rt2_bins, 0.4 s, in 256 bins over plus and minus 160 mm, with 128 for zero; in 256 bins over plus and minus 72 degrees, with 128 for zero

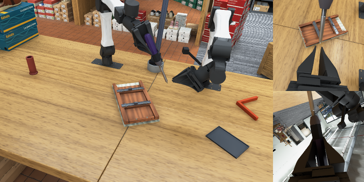R 378 77 305, 61 77 -16, -69 62 36, 27. L 367 179 189, 13 -72 -68, -99 -8 -10, 14. Camera 1211 289 725, -77 -26 -59, -34 94 3

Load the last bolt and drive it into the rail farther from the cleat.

0 113 72 99 107 124 121 198 142 77 94 154 94 86 205
